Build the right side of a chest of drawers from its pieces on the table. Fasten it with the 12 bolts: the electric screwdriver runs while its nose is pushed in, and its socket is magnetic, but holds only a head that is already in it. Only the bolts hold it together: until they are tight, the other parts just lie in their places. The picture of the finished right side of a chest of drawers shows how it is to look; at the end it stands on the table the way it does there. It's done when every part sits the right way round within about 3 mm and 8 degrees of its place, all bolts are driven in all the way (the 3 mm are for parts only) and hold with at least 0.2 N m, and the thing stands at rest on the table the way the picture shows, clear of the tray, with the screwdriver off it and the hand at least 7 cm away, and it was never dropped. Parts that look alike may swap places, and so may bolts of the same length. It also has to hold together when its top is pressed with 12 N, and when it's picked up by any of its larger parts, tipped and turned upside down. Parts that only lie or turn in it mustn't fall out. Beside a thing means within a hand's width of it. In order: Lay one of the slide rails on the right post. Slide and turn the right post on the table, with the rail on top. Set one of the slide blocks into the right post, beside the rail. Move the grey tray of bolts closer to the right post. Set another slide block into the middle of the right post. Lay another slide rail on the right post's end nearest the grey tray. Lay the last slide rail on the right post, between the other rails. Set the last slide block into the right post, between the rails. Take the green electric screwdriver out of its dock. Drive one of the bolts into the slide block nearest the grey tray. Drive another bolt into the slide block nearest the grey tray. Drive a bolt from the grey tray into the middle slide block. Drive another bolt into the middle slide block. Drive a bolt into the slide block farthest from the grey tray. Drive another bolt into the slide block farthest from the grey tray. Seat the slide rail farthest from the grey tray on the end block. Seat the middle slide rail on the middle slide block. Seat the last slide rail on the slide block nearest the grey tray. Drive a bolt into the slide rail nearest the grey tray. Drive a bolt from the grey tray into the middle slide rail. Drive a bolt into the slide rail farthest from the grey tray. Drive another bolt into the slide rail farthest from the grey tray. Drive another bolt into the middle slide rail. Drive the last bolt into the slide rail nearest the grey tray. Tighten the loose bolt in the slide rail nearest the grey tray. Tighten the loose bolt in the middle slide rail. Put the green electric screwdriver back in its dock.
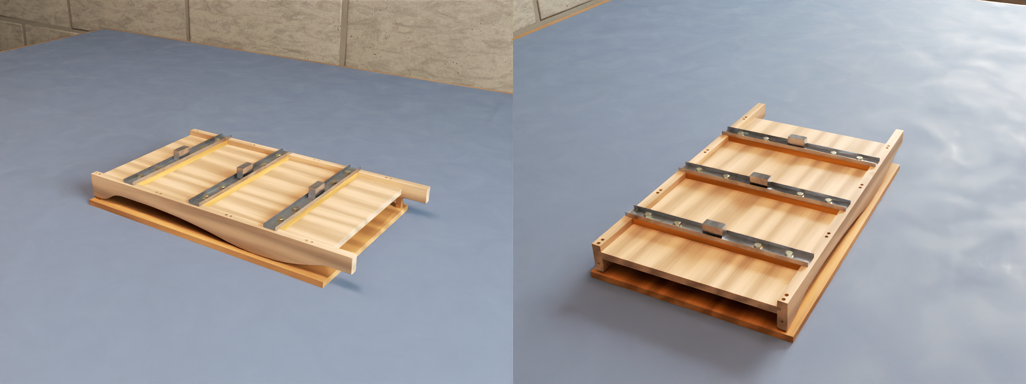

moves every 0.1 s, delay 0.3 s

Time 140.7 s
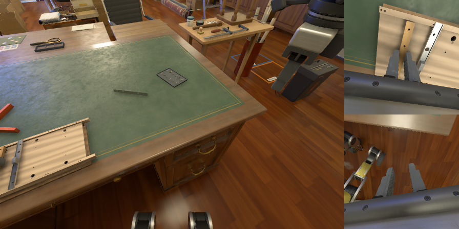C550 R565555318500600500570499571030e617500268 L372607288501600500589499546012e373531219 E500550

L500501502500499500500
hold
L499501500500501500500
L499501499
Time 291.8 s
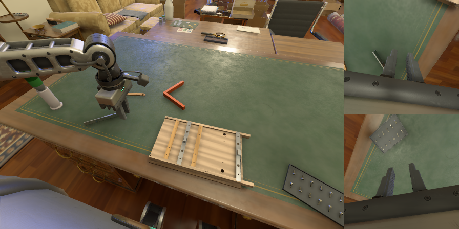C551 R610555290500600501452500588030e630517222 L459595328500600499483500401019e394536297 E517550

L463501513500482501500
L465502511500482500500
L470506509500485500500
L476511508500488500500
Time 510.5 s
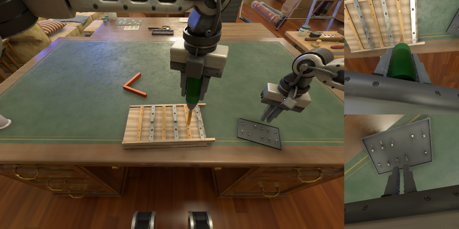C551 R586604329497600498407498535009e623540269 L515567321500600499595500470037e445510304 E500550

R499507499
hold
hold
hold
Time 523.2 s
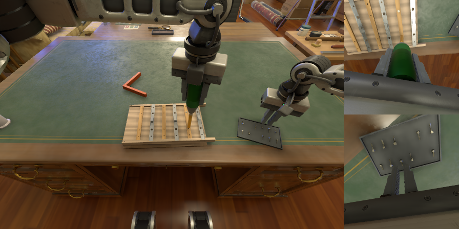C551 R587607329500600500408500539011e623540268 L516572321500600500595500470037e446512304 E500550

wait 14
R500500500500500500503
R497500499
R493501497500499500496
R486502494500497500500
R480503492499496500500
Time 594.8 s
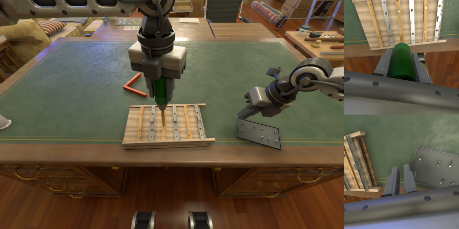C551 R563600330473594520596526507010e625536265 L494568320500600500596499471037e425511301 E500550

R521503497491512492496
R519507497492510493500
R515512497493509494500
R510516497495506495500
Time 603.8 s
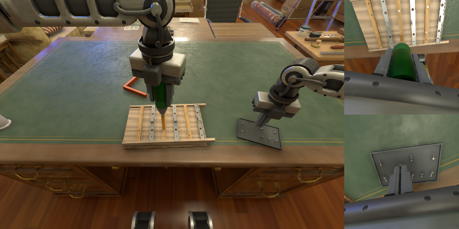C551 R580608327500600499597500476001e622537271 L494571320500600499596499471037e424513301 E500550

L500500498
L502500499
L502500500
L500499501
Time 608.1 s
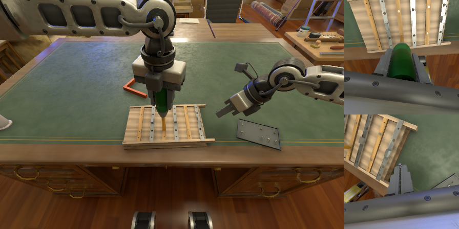C550 R540597330455587519571522567001e620539273 L494575320500600500596500471037e425515302 E500550

R478496502507485506500
R478496501507485506500
R478497500507484506500
R478498501507485506500 L499504500
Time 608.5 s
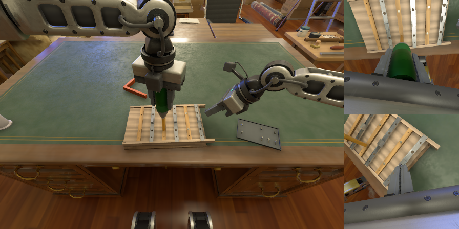C550 R530595330443581516551519584001e618542276 L494575320500600500596500471037e425515302 E500550

R478499501507485506500
R478498501507485505500 L500504500
R478498500507485505500e488506511 L500504500
R478498499507485506500
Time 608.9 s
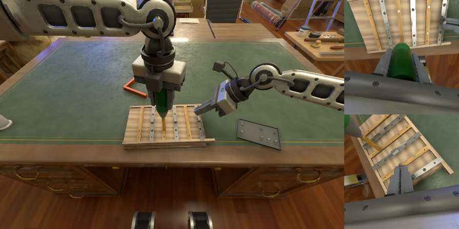C550 R520594330433574510529513595001e614545280 L494576320500600500596500471037e425515302 E500550

R480499499506486505500 L499505500
R482502500505489504500
R485506500504492503500
R488510500502495502500
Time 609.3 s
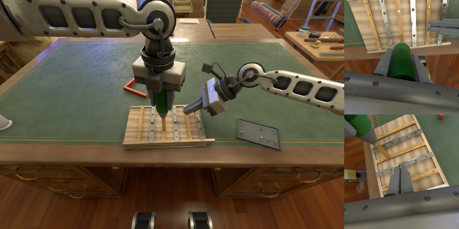C550 R511593330426567501506505600001e609549285 L494576320500600500596500471037e425516302 E500550

R491513501501498501500
R493514501
R495512500
R497508500
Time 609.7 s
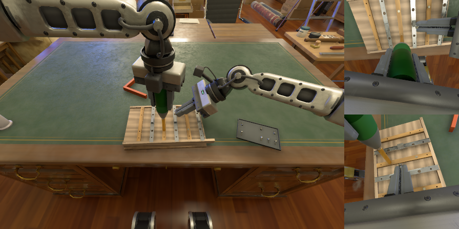C550 R505597330424565496495500600001e604553288 L494576320500600500596500471037e425516302 E500550

R498504500
R499502500 L500504499
hold
hold
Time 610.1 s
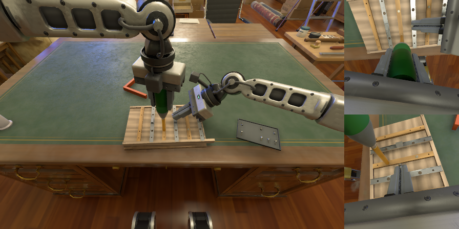C550 R503601330424565496495500600001e602556288 L494576320500600500596500471037e425516302 E500550

hold
hold
hold
hold
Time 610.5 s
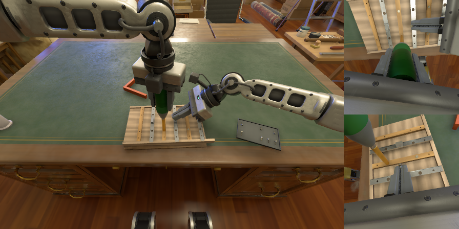C550 R503601330424565496495500600001e601556288 L494576320500600500596500471037e425516302 E500550

R500500500500499500500
hold
hold
hold
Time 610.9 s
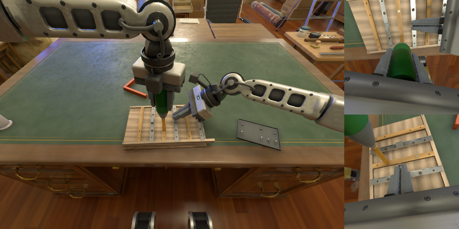C550 R503601330424565496495500600001e601556288 L494576320500600500596500471037e425516302 E500550

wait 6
R500501500 L500503500
R501504500 L500501500
R501506501 L501499499
R500506501 L500499499
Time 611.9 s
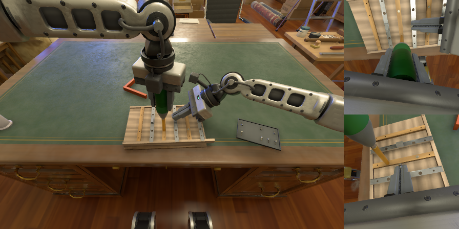C550 R503601330424565495494500600001e601556289 L494576320500600500596500471037e425516302 E500550

R500504501 L500498499
L499497500
L499495500
L499492500
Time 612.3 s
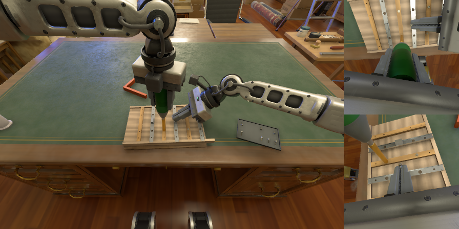C551 R503603330424564495494500600001e601557288 L494576320500600500596500471037e425515302 E500550

L499489500
L499487500
R501500500 L496484501
R502494500 L488479503
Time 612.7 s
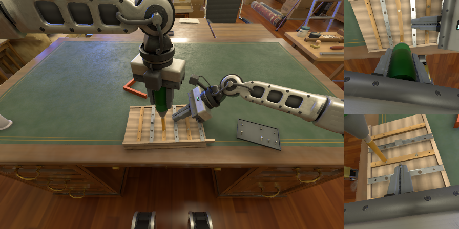C551 R503603330424564495494500600001e601557288 L494574320500600499596500471037e424515301 E500550

R501487501500500500500 L479474505
R496481501500500503500 L470470507
R491480500499499506500 L465470508
R484481499499497510500 L466475508
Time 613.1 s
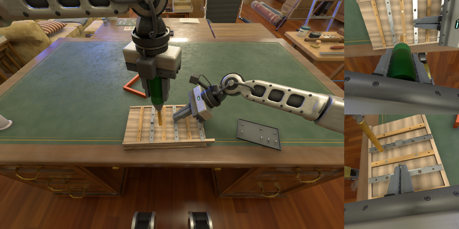C551 R503601330424564495494500600001e601557288 L490566321500600499596500471037e422512300 E500550

R478485499499497513500 L471481507
R473491499498497516500 L479487505
R470496499498496518500 L488492503
R470498499498496518500 L495496501
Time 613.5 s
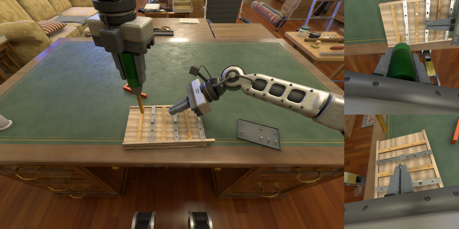C551 R498593330417556492491500600001e600557289 L476555324500600500596500470037e412509294 E500550

R470498500498496517500
R470499499498497515500
R472499497499498511500
R477500497499499507500
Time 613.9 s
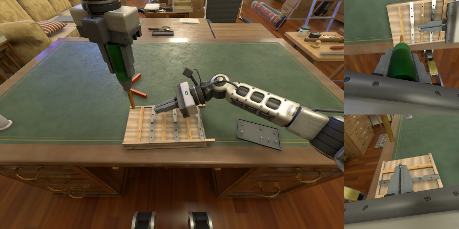C551 R485591329406532486485501599001e591567289 L471552325500600499596500471037e408508292 E500550

R483500498500499505500
R489501498
R494501499500500500500
hold
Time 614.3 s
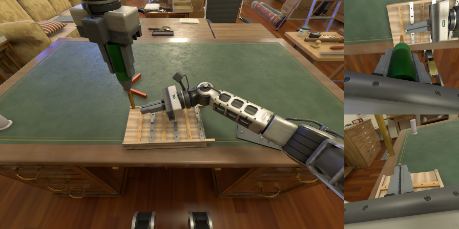C551 R474591329403518482482501598001e580575289 L471552325500600500596500471037e408508292 E500550

hold
hold
hold
hold
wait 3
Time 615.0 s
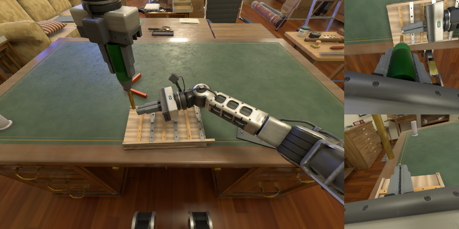C551 R472591328403517482481500598001e577576289 L471552325500600500596500471037e408508292 E500550

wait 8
L500499501
L501500502
L502502503
L502503504
L502502505
L501501505
L500501503
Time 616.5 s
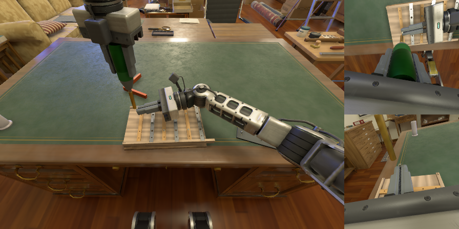C551 R472591328403517482481500598001e577576289 L472553326500600499596500470037e409508292 E500550

L500502501
L500502500501503500500
L499501501500511500500
L499500501500517500500e499500499
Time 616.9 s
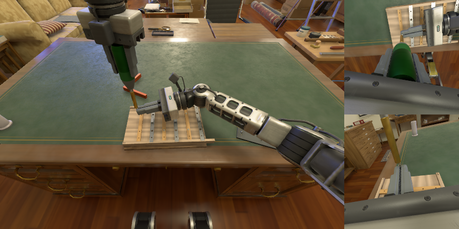C551 R472591328403517482481500598001e577576289 L472554328500600499596500471037e410509293 E500550

L499500500500519500500
L500500499500519500500
L500500500500519500500
L501500500500519500500
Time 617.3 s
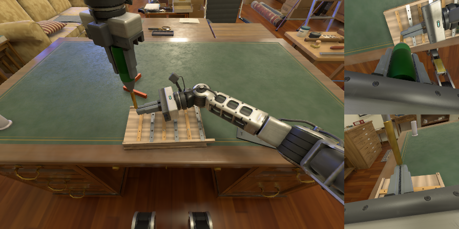C551 R472591328403517482481500598001e577576289 L472555328500600500589500454037e410509293 E500550

L501500501500519500500
L500500501500519500500
L499499501500519500500
L499499500500519500500
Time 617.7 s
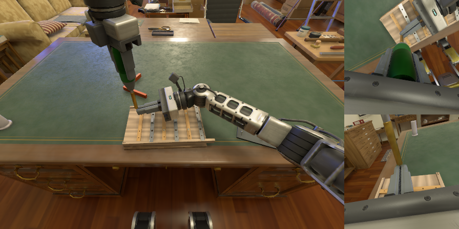C551 R472591328403517482481500598001e578576289 L472555328500600500572500430037e409510293 E500550

L499499500500519500500
L500499500500520500500
L500499500500519500500
L500499500500519500500
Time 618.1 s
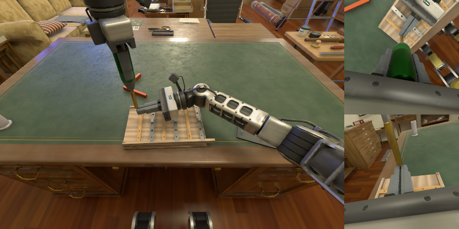C551 R472591328403517482481500598001e578576289 L472555328500600500549500413037e409512294 E500550

L499499500500519500500e499499500
L499499500500519500500
L499500500500519500500
L500500500500519500500
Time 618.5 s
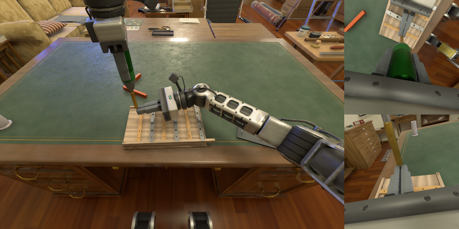C551 R472591328403517482481500598001e578576289 L472555328500600500521500402037e409513294 E500550

L500499500500519501500
L500498500500516501500
L500500501500509500500
hold
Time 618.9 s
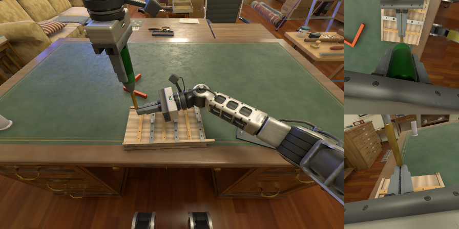C551 R472592328403517482481500598001e577577289 L471556328501600500492500400037e409514294 E500550

hold
hold
hold
hold
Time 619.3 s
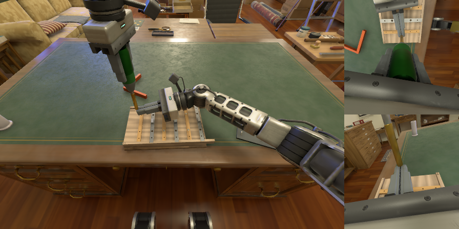C551 R472592328403517482482500598001e577577289 L472557329501600499480499402037e409515294 E500550

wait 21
R500500500500500500515
hold
hold
hold
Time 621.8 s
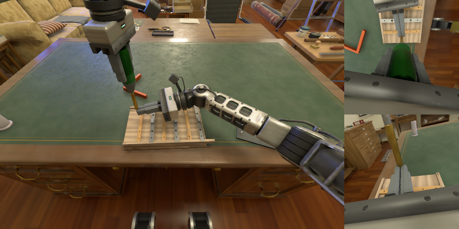C551 R472592328403517482481500598001e577577289 L472557329500600499480499402037e409515294 E500550

hold
hold
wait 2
R501500500
R504500501
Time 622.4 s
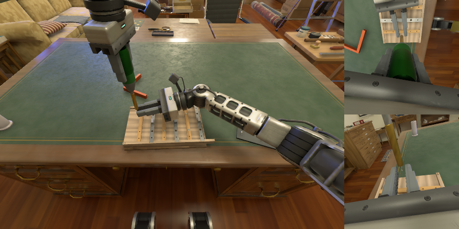C551 R472592328403517482481500598015e577577289 L471557329500600500480500402037e409515294 E500550

R509499502500500500503
R517498502501501498500
R524498501503502496495
R531500500505503493500 L501501503
R536502497507504491500e537484493 L500506506
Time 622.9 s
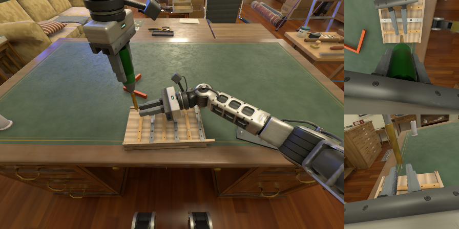C551 R475592329403517482482500598018e578576288 L471557329500600500480500402037e409515294 E500550

R538505497509505489500 L500513511
R539506497509506487497 L500518515
R540505496510506486507 L499519516
R541505495510506485500 L499517514
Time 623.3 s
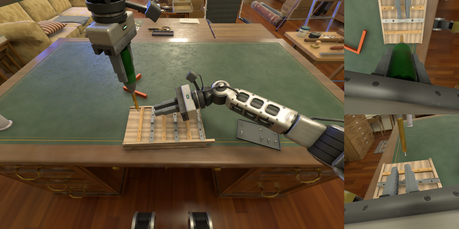C551 R489592328405529489487493599013e591571286 L472558331500600500480500402037e410515295 E500550

R540505495510506486500 L499513510
R538505495510506486500 L499508507
R538505494510506486500 L500503504
R538505494509506486503
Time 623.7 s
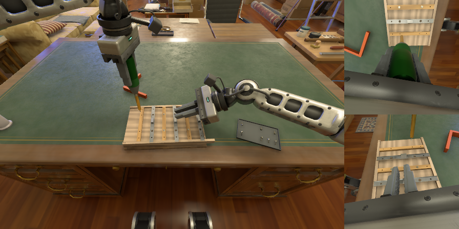C551 R506594327413549504494480598010e608561280 L471567337500600499480500402037e411520297 E500550

R537504496508507487500
R534503497505508489495
R530502498501510491500
R525501498498513494500
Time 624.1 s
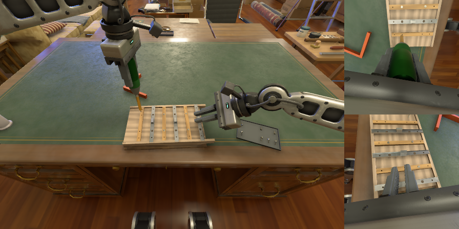C551 R523596325426564521497467594013e619552271 L471569339500600500480500402037e412521297 E500550

R521501498495515496500
R519502498493516498500
R517502498492516499500
R516502498492516499500
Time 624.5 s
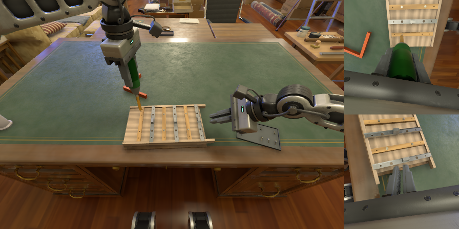C551 R535597324439572533510465593007e625546263 L471569339500600500480500402037e412521297 E500550

R517502498492517499500
R516502497492517500500
R516502497492517500500
R516502497491517499500
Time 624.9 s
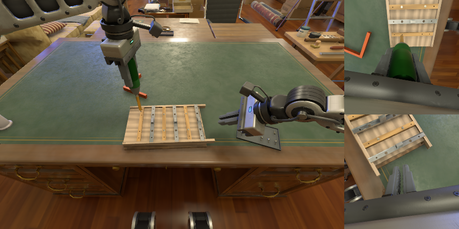C551 R543598324449577538532476592007e627544259 L471568339500600500480500402037e412521297 E500550

R516503497491516499500
R517503497492516499500
R518502498492517499500
R517502498492517499500
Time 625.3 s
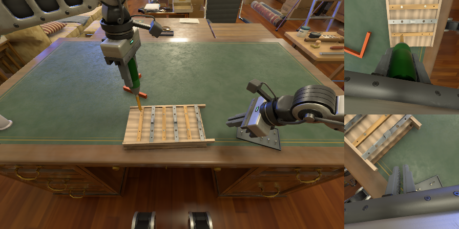C551 R550598322460583540554487583007e628543256 L471568339500600500480500402037e412521297 E500550

R516502497492517499500
R516501496492516499500
R516500496492516499500
R516501497492517499500
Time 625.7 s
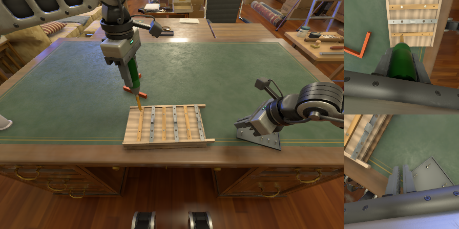C551 R557600321471588538574495568007e629541255 L471568339500600500480500402037e412521297 E500550

R516502496492517499500e501495500
R516502495492516499500
R516502495492516499500
R516502496492517499500
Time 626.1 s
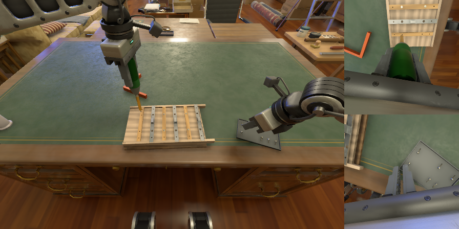C551 R565600320482593532590502544007e629540254 L471569339500600500480500402037e412521297 E500550

R516501496492517499500
R516501495492516499500
R516502495492516499500
R517502496492517499500
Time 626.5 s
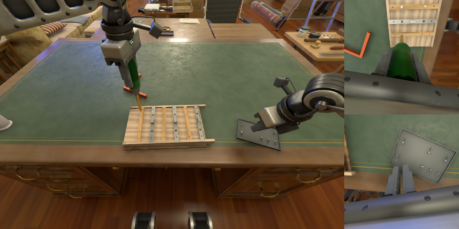C551 R572601318490596525597504523007e629540254 L471569339500600500480500402037e412521297 E500550

R516501496492517500500
R515501496492516499500
R515502495492516499500
R514503495492516499500
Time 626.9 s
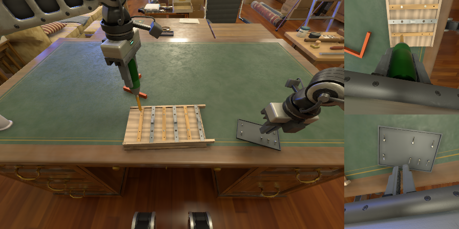C551 R579602316496599515600505497007e629540254 L471569339500600500480500402037e412521297 E500550

R513506496493514499500
R510511497495511499500
R506515498497507500500
R503516499498504500500
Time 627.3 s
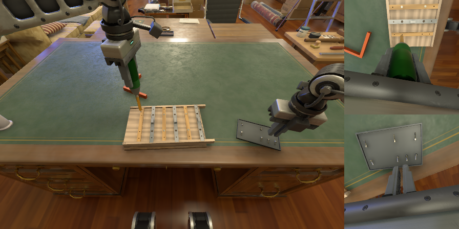C551 R585603315499600504596502473007e629540255 L471569339500600500480500402037e412521297 E500550

R501513499
R500510499
hold
R501501500
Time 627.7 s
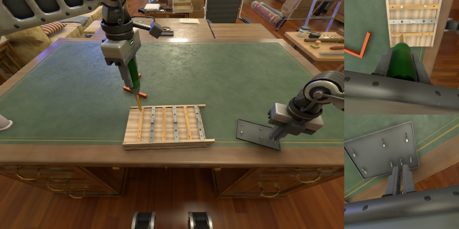C551 R588609314500600499593500464007e628541256 L471569339500600500480500402037e412521297 E500550

hold
R500500500
hold
hold
hold
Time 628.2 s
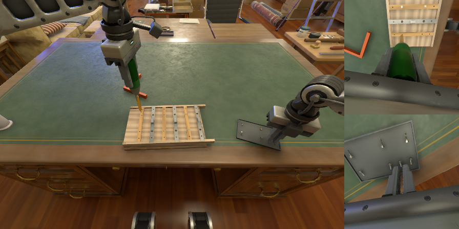C551 R588611314500600499593500464007e628542256 L471569339500600500480500402037e412521297 E500550

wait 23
R500503500500499500500 L500500499
R500506500500498500500 L500502499
R500508500500498500500 L500504500
R500508500500498500500 L500505499
R501507499 L500504499
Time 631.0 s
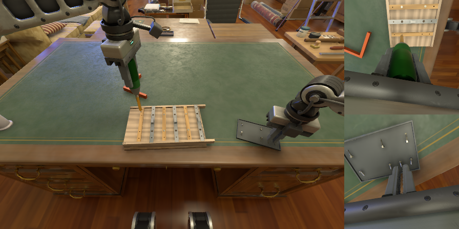C551 R588612314500600499593500464007e628542256 L471569338500600500480500402037e412521297 E500550

R500505499 L500503499
R500504500 L500502500
R499503500 L500501500
hold
